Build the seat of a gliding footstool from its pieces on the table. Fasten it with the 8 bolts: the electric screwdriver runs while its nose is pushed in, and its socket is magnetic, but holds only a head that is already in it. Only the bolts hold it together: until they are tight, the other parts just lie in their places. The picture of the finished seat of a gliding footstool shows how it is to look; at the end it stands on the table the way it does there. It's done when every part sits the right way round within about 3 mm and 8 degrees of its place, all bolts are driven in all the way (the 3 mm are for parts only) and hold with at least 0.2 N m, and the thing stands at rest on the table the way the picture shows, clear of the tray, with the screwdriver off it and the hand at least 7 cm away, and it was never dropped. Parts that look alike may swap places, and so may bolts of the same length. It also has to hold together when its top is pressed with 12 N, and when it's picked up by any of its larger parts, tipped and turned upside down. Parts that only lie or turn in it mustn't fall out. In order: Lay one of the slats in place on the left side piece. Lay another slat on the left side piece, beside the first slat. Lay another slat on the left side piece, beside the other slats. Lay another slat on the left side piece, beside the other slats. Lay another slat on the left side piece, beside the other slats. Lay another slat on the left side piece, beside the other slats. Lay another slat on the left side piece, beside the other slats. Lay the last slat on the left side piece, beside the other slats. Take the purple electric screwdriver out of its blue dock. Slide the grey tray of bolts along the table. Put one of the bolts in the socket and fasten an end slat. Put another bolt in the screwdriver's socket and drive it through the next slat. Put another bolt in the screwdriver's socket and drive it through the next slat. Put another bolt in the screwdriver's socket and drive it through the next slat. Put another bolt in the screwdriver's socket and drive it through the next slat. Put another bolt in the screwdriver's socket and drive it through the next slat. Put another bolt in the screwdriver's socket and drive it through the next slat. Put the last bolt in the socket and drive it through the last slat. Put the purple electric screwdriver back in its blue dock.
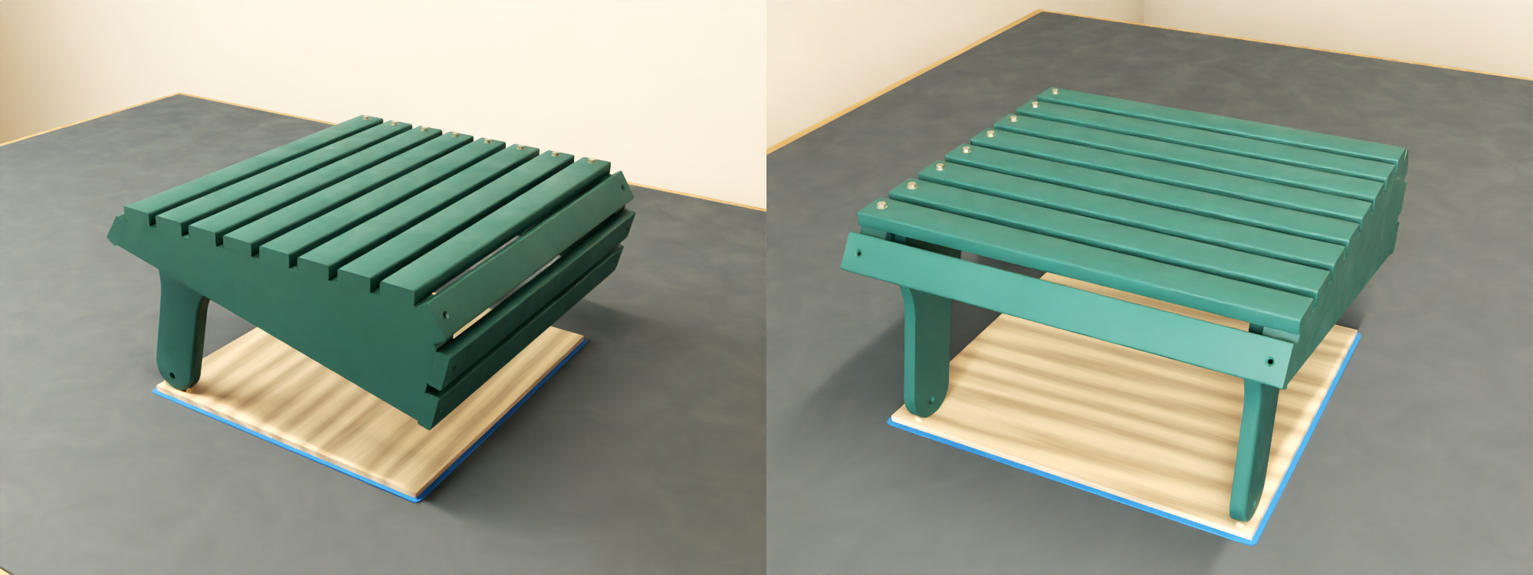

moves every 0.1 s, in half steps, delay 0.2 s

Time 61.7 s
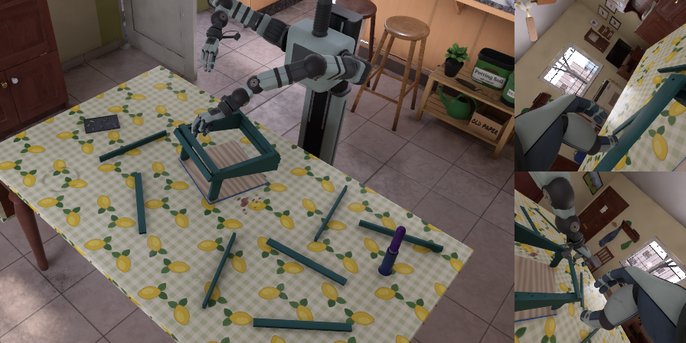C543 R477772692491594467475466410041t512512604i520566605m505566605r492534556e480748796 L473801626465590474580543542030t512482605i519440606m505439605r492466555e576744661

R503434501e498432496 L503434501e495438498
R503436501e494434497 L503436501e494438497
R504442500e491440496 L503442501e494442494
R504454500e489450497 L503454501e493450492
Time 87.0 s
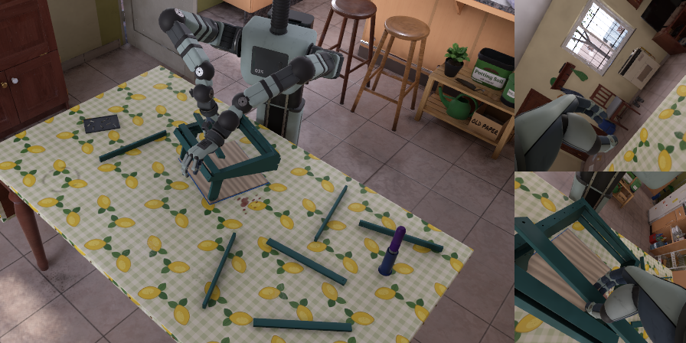C543 R482801621465593485586538534021t513526604i520559605m505559605r491536547e448712666 L472778547476590464561543567030t512482605i519440606m505439605r492466555e557721615

R505536504503492505500e512524475
R502536504
R502526504t500515495
hold
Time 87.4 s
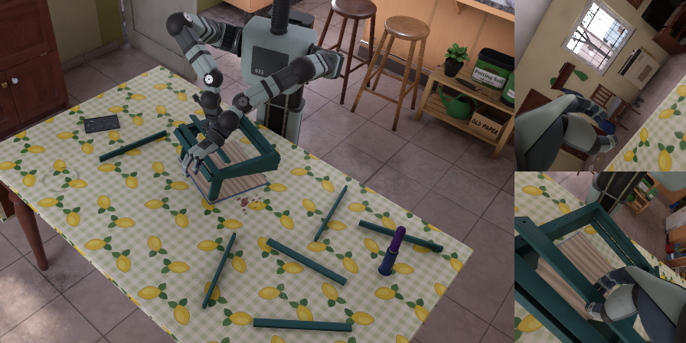C543 R483807622461591485579542545021t513526604i520559605m505559605r491536547e454713661 L472778547476590464561543567030t512482605i519440606m505439605r492466555e557721615

hold
hold
hold
hold
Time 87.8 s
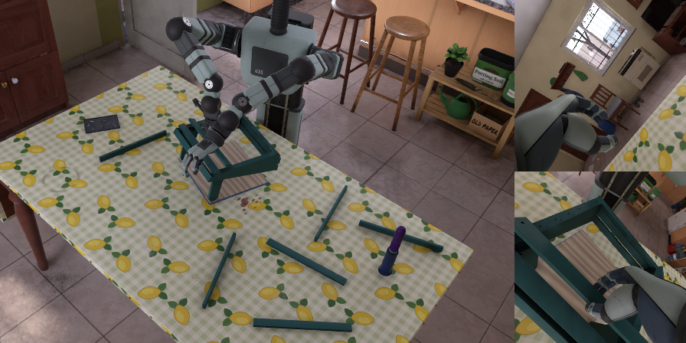C543 R483811622460591485578542546021t512526604i520559605m505559605r491536547e453715659 L472778547476590464561543567030t512482605i519440606m505439605r492466555e557721615

hold
hold
Rt501515495
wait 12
R501500502
R500506500501502502500
R502510499502502504500
R502512499502502504500
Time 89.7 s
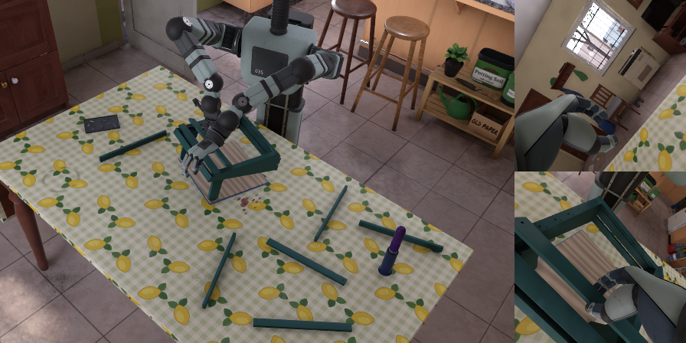C543 R483811622460591485578542546021t512526604i520559605m505559605r491536547e453715659 L472778547476590464561543567030t512482605i519440606m505439605r492466555e557721615

R502510499
R503508501
R501506502t502514496
R498504501
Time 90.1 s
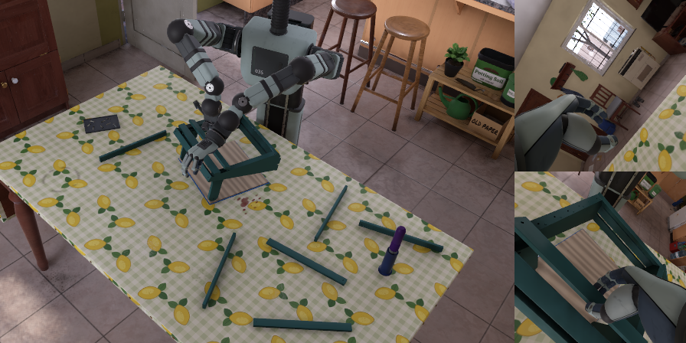C543 R483813622459590486578543545021t512526604i520559605m505559605r491536547e455717658 L472778547476590464561543567030t512482605i519440606m505439605r492466555e557721615

R496502500t502515495m499492498
R495500498m499493498
R494500497
R494500497
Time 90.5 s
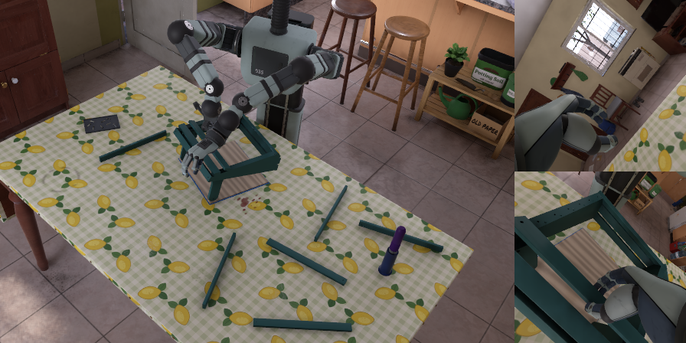C543 R483814622459590486578543545021t513525605i520559604m505559604r491536547e455717657 L472778547476590464561543567030t512482605i519440606m505439605r492466555e557721615

R495500498
hold
hold
Rt501515495
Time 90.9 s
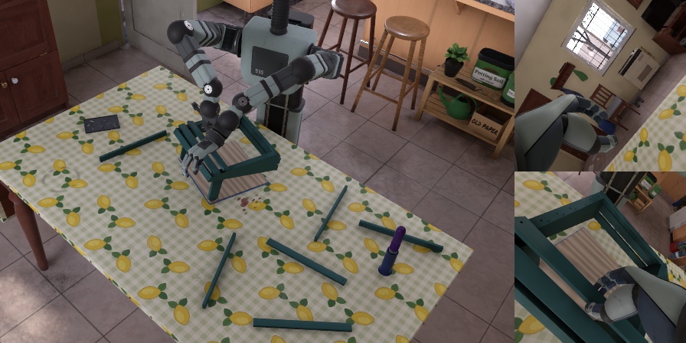C543 R482814621459590486578543545021t513525604i520559604m505559604r491536547e455717657 L472778547476590464561543567030t512482605i519440606m505439605r492466555e557721615

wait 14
Rt501512496i500495499m500494498
Rt500505499i500498500m500498500
Rt500499500i500501500m500501500
R501502502
Rm500499500
Rm500499500
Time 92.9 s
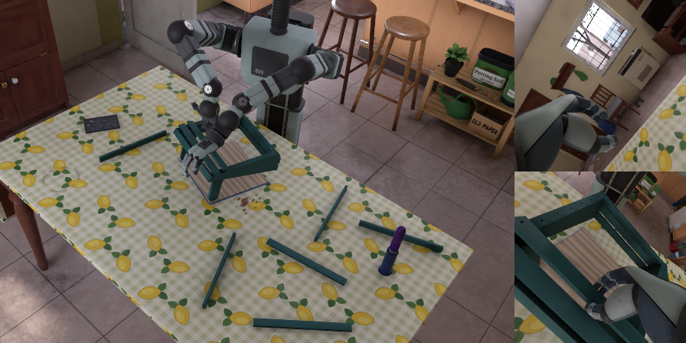C543 R482814621459590486578543545023t513524605i520560605m505560605r491536547e455717657 L472778547476590464561543567030t512482605i519440606m505439605r492466555e557721615

R504498503t500499500i500502500m500502500
hold
R504496503
R505494504i500499500m499500500
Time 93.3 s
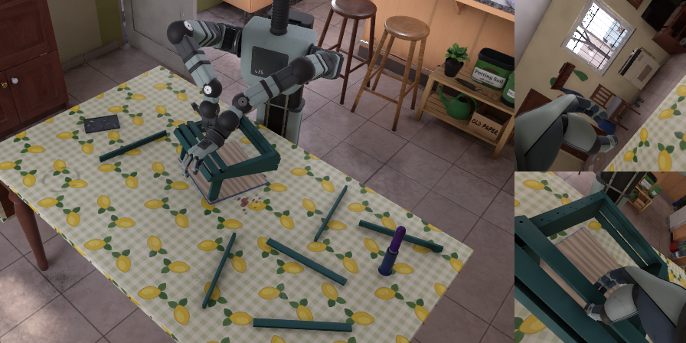C543 R482814621459590486578543545026t513523605i520561605m505561605r491536547e455718657 L472778547476590464561543567030t512482605i519440606m505439605r492466555e557721615

R506492503t500496500i500499500m500499500r500499504
R507486505
R509480504i500499501m501498501r500499504
R507474505r500499504
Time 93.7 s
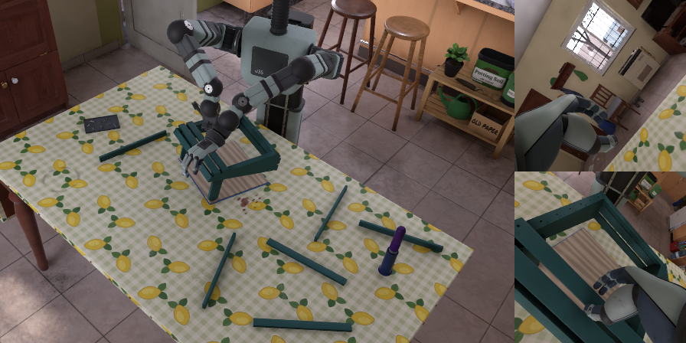C543 R482813621459590486578543545028t512522605i520562605m504562605r491536548e455717658 L472778547476590464561543567030t512482605i519440606m505439605r492466555e557721615

R505470502r501499504
R503470501
R501470502r500500502
R502480504r500500501
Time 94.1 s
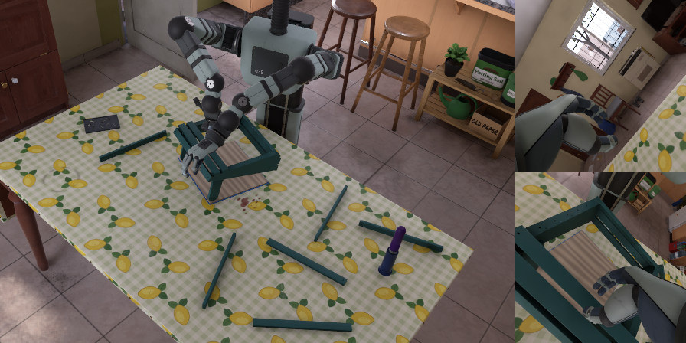C543 R483809622459590486578543545030t512519605i520561606m505560606r491534554e455714659 L472778547476590464561543567030t512482605i519440606m505439605r492466555e557721615

hold
R501498502
hold
hold
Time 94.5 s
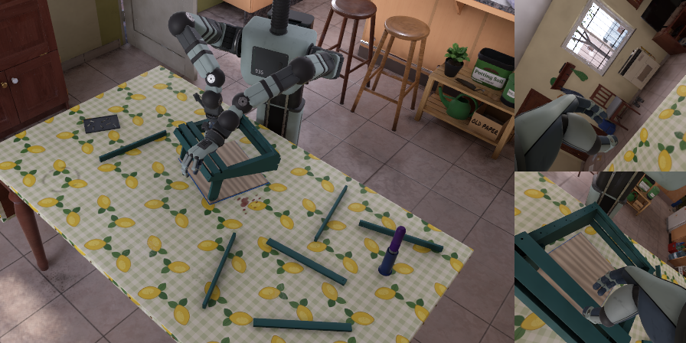C543 R484805622459590486578543545029t512519605i520561606m505560606r492534555e455712661 L472778547476590464561543567030t512482605i519440606m505439605r492466555e557721615

hold
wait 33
R501494502
R501480502
R499462503500502500500
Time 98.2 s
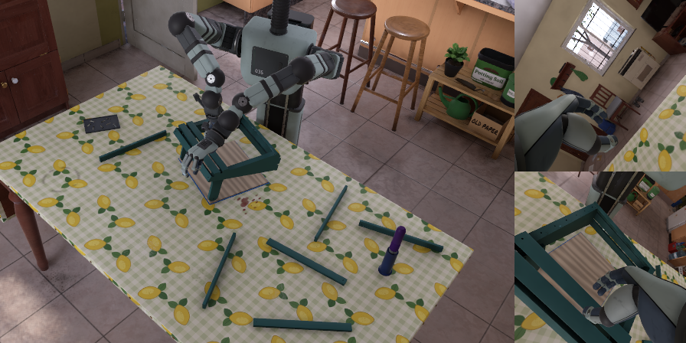C543 R483805622459590486578543545029t512519605i520561606m505560606r492534555e456712661 L472778547476590464561543567030t512482605i519440606m505439605r492466555e557721615

R494454506498508496500e486486521
R482454509497516495500
R466468516497526490500
R452484524496534488500
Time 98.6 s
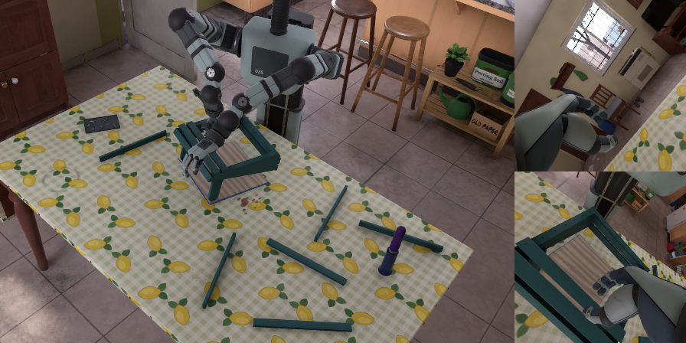C543 R483798622459590487580542543029t512519605i520561606m505560606r492534555e454709664 L472778547476590464561543567030t512482605i519440606m505439605r492466555e557721615

R436500530496538488500
R425510534496538488500
R415522537496536488500e428538568
R411528541494534489500
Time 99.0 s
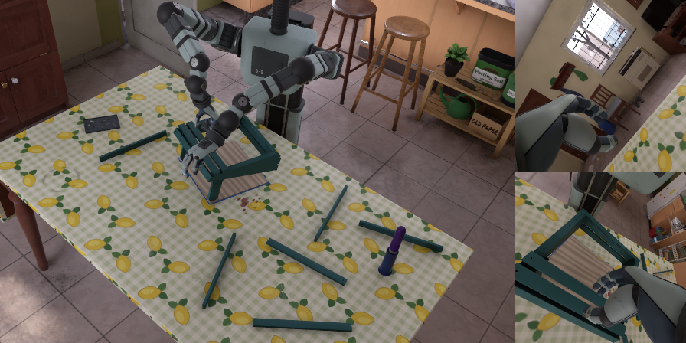C543 R473794626464593493590537523029t512519605i520561606m505560606r492534555e442709675 L472778547476590464561543567030t512482605i519440606m505439605r492466555e557721615

R409534542494534489500
R409534542496534488500
R407536543497532490500
R407538543495532491500
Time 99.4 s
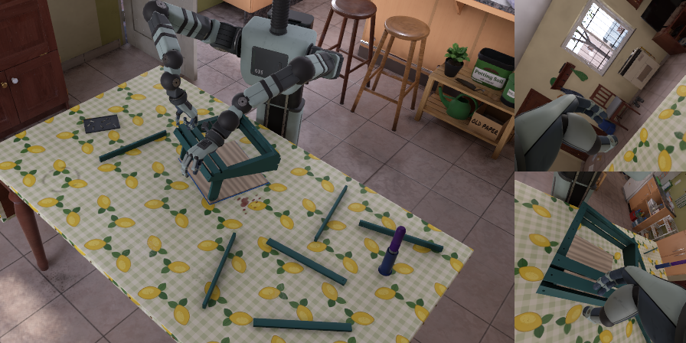C543 R455800634471596498596529497029t512519605i520561606m505560606r492534555e428717691 L472778547476590464561543567030t512482605i519440606m505439605r492466555e557721615

R409542542495532491500e471554561
R408546540495530491500
R411550541497530490500
R414550542497532490500
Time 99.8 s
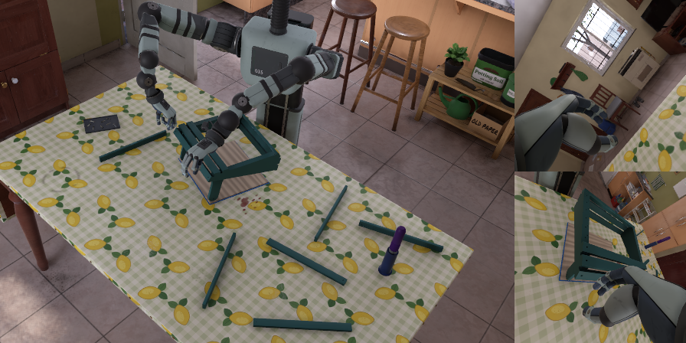C543 R435809643478598501594521474029t512519605i520561606m505560606r492534555e420727707 L472778547476590464561543567030t512482605i519440606m505439605r492466555e557721615

R415550541497534490500
R416550538495534491500
R420554536495534491500
R426558535494536489500
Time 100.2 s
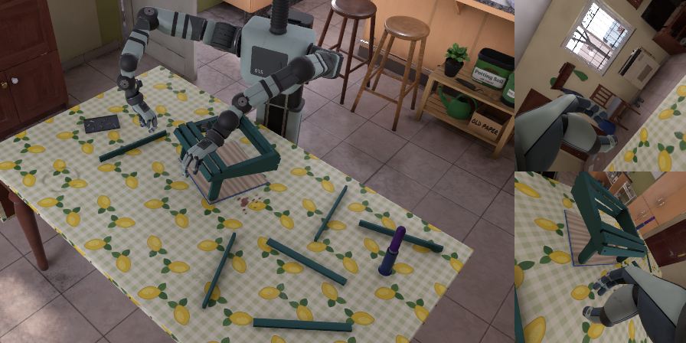C543 R416820651487599503587513453029t512519605i520561606m505560606r492534555e418737716 L472778547476590464561543567030t512482605i519440606m505439605r492466555e557721615

R437556531494534489500
R452550526495532491500
R467550515496526493500
R481552508497520495500
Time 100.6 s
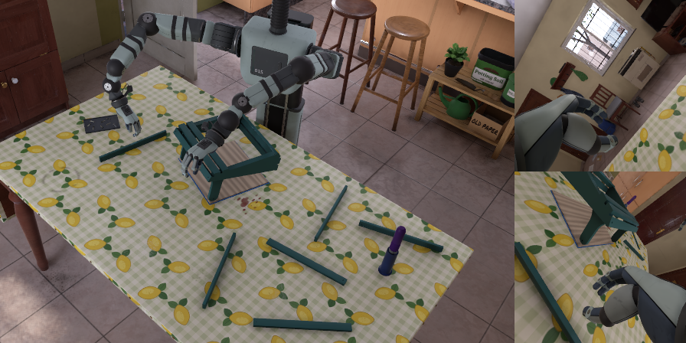C543 R401832658495600501573504432029t512519605i520561606m505560606r492534555e417744718 L472778547476590464561543567030t512482605i519440606m505439605r492466555e557721615

R493548504
R501538502
R503520501
R504506503
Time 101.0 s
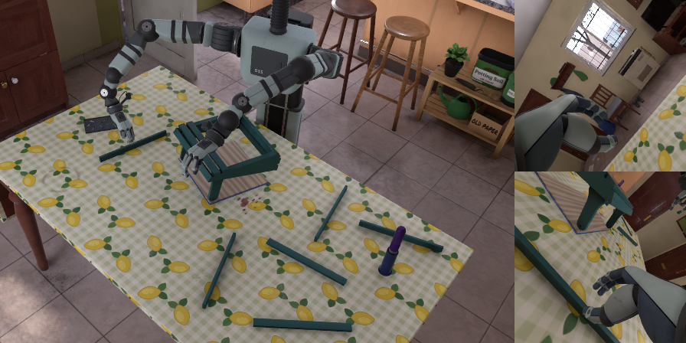C543 R395843660500600500563500422029t512519605i520561606m505560606r492534555e417750716 L472778547476590464561543567030t512482605i519440606m505439605r492466555e557721615

hold
hold
hold
hold
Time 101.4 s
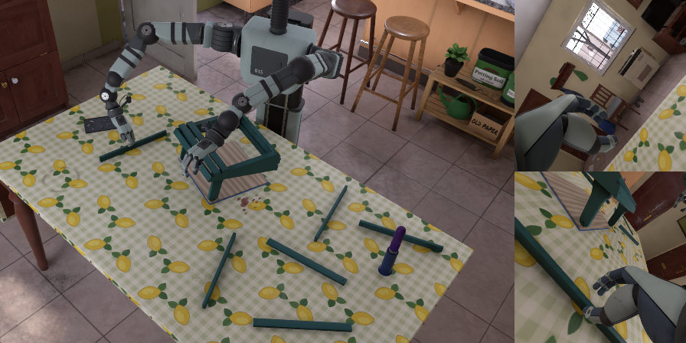C543 R395846660500600500563500422029t512519605i520561606m505560606r492534555e417752715 L472778547476590464561543567030t512482605i519440606m505439605r492466555e557721615

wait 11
R503502501
R500512500500502500500
R499518498
R502522499
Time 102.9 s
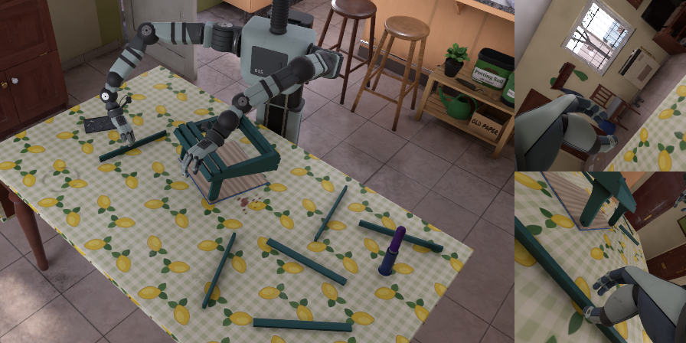C543 R395847660500600500563500422029t512519605i520561606m505560606r492534555e417752715 L472778547476590464561543567030t512482605i519440606m505439605r492466555e557721615

R502522499500500500500
R503518501
R504514503t500503499i500498499m500498499
R504508503t501509498i499495499m500495498r500500499
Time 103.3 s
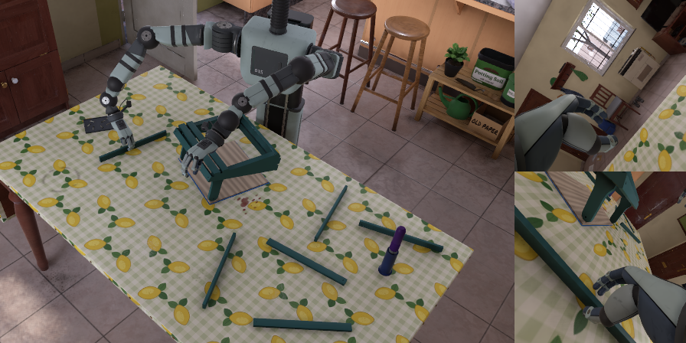C543 R395852660500600500562500422029t512519605i520561606m505560606r492534555e417755712 L472778547476590464561543567030t512482605i519440606m505439605r492466555e557721615

R503504501t501514497i499493499m500493498r500500497
Rt502517495i499492498m500492497
Rt500494502i500502501m500503502r500500501
Rt499488503i501505501
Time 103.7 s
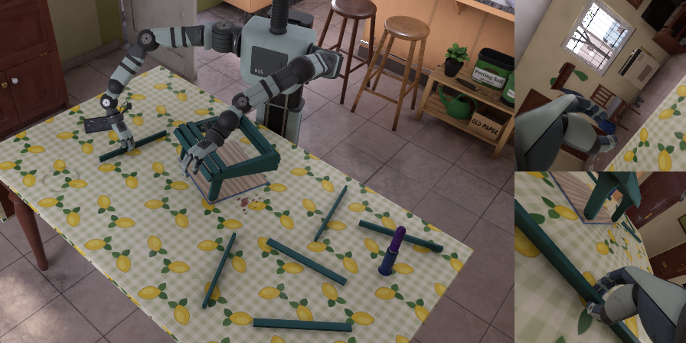C543 R395854660500600500562500422014t513529602i519555604m505555604r492534553e417757711 L472778547476590464561543567030t512482605i519440606m505439605r492466555e557721615

Rt499490503i501503501m500503502
Rt499497501r500500501
Rt500505500i500497500m500496500
Rt500507500i500496500m500494500
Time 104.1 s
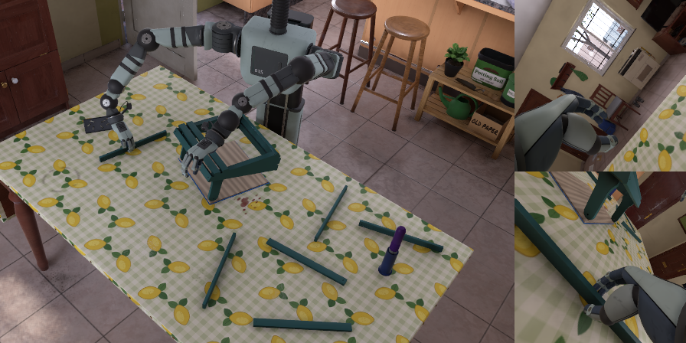C543 R395854660500600500562500422023t513521605i520557605m505557606r492534555e417757711 L472778547476590464561543567030t512482605i519440606m505439605r492466555e557721615

Rt500507500i500496500m500494500
Rt500505500i500496500m500494500
Rt500505500i500495500m500494500
Rt500506499m500494499
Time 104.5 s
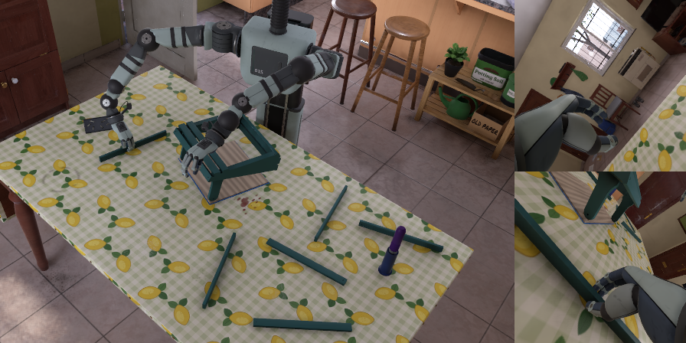C543 R395854660500600500562500422012t513528605i520553605m505551606r492534555e417757711 L472778547476590464561543567030t512482605i519440606m505439605r492466555e557721615

Rt500501499i500495500m500499499
R504498503t500504499i500499500m500497499
Rt501512496i499496498m499493497r500500499
Rt502520493i498493497m499490495r500500497
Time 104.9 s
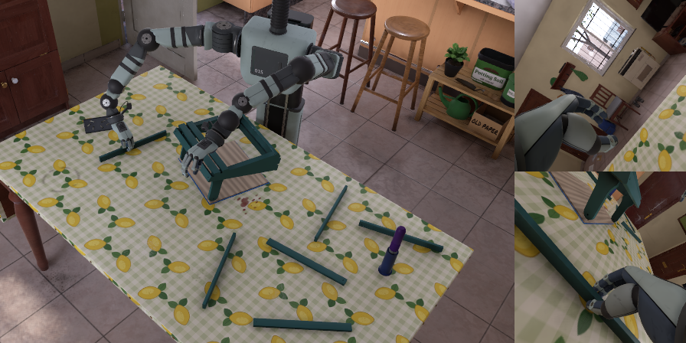C543 R395854660500600500562500422008t513529605i520549606m506549606r492534555e417757711 L472778547476590464561543567030t512482605i519440606m505439605r492466555e557721615

Rt503524490i498490496m499488494
hold
Rm499488494r500500498
Rr500500498
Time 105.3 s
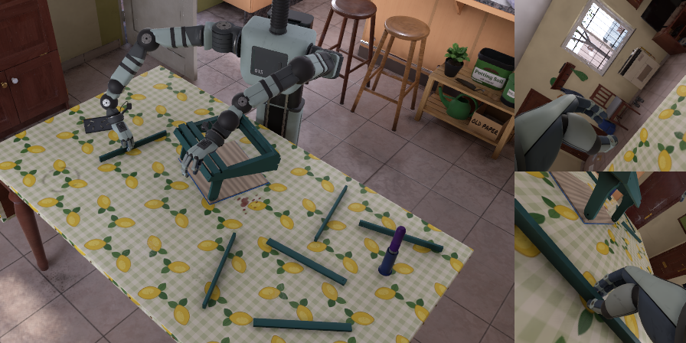C543 R395854660500600500562500422005t512531605i520549605m506549606r492534553e417757711 L472778547476590464561543567030t512482605i519440606m505439605r492466555e557721615

Rr500500498
Rr500500498
Rr500500498
Rr500500498
Rr500501498
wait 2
Rr500501499
hold
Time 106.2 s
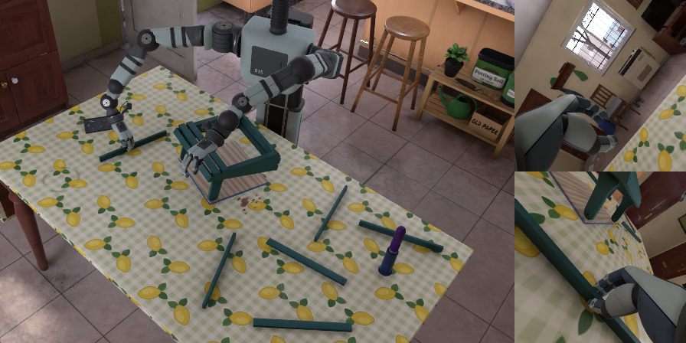C543 R395854660500600500562500422005t512531605i520549605m506549606r492535547e417757711 L472778547476590464561543567030t512482605i519440606m505439605r492466555e557721615

hold
hold
hold
hold
hold
hold
Rt503522491
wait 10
R503492501 L505494504t500501500i501499500m500499500
R503478501t503521491 L505482509t500504500i501496500m500496500
R503460501 L507470517496496497500t500501500i500499500m500499500
R503438501 L508464527490492494500t500504500i500496500m500497500
R503420501502502499500m499489495 L507462539483490489500t500501500i500499500m501500500
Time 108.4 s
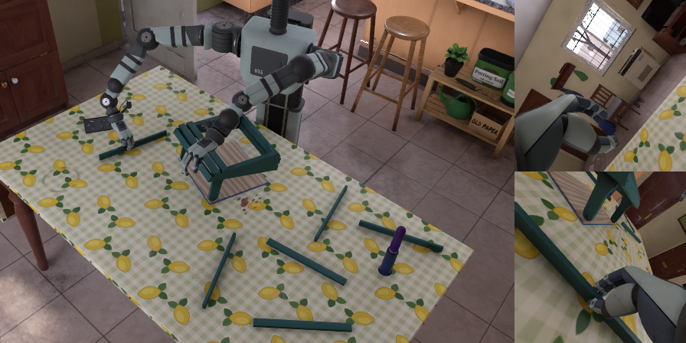C543 R395852660500600500562500422005t513531605i520549605m506548606r492536547e417756712 L472776548476590464561543567034t512484605i520437606m505437605r492466555e557720615

R504406495502506492500e501468522 L507456555475490484500t500504500i500496500m500496500
R506402490505510484500 L507448569473494480500t500507500i500494500m500493500
R508408485510516476500 L514442577474500478500m500494500
R511418478513522473500 L520440580474508478500
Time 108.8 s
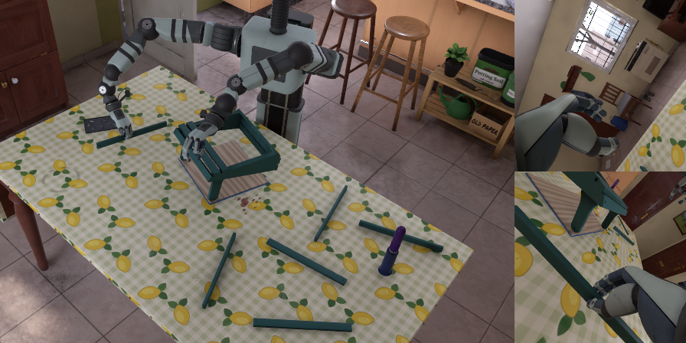C543 R395835659504600501560499420005t513531605i520549605m505549606r492536547e417748718 L473768556487586450561547565040t512487605i520434606m505434605r492466555e555712622

R514428472512522471500 L525438575477516478500
R519434472512522471500 L528440569478520480500
R521436468513522470500 L529446562482524483500
R522438465513522470500t502520492 L529456555483528484500
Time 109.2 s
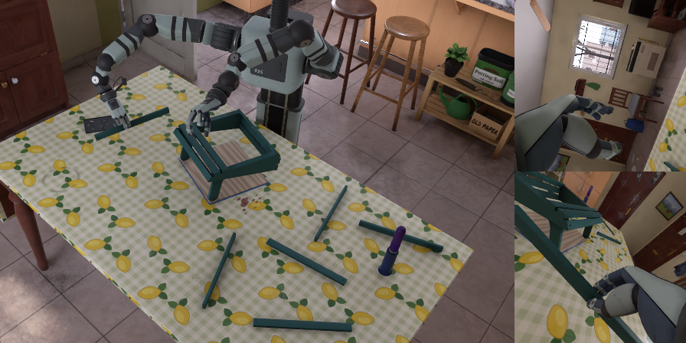C543 R397819654523597507547495412005t513531605i520549605m505549606r492536547e417743716 L477755572495577436572547551050t512492605i520430606m505430605r492466555e555699634

R527442461513522470500 L531460545483530486500
R530446459514524472500 L532466538483530486500e563474507
R534448457514524472500 L530470530486532487500
R535452456514524472500 L527474524485532490500
